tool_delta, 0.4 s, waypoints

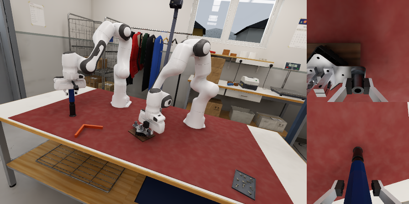R -546 394 1033, 0 100 0, -69 0 -72, 50. L 45 520 845, 1 100 1, 72 0 -69, 18. Camera 576, 5 35 94, 99 -13 0

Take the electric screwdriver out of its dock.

R500500498500500499474 L500501499500499500482
